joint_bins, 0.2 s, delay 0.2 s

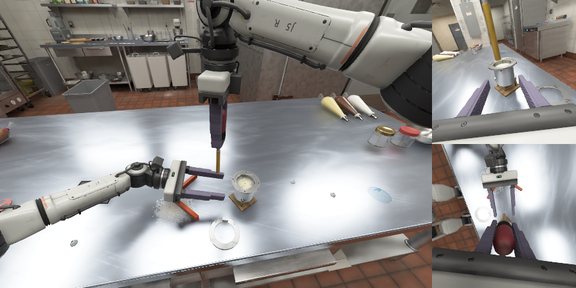R joints 109 6 -87 66 -74 102 -14, 498 -7 260, 0 0 -100, 97 -26 0, 36. L joints 56 38 -78 79 -28 47 -100, 499 -14 72, 1 -98 -21, -100 0 -4, 71. Torso joints 280. Base. Head 0 37. Camera 157 0 502, 79 0 -61, 0 -100 0

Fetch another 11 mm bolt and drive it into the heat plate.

128 128 128 128 128 128 128 51 135 145 129 131 116 141 119 19 128 128 128 128 128 128
